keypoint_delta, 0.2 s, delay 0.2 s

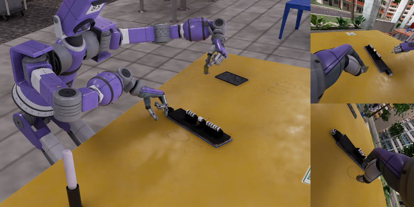R -4 815 1402, 33 87 -36, 87 -13 48, 17, tips 15 24 125, 15 70 125, 6 43 74, -10 40 66. L 224 743 1727, -60 70 -38, -53 0 85, 0, tips 16 -41 123, 17 -53 124, 7 -45 63, -11 -43 56. Base. Camera 905, -2 48 88, 100 3 0

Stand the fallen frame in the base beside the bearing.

R495517605530479479516483484t500500500i500500500m500500500r500500500 L500500500t502492497i501507497m500501501r500500500
